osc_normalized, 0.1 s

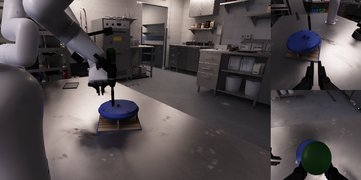R 351 -45 242, 70 -15 -70, -20 -98 0, 33. L 395 152 97, -26 -84 -47, -95 30 0, 10. Camera 101 -587 343, 54 79 -30, 83 -56 1

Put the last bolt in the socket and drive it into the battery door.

[-0.002, -0.006, -0.004, 0.000, 0.000, 0.000, 1.00, 0.000, 0.000, 0.000, 0.000, 0.000, 0.000, 0.78]
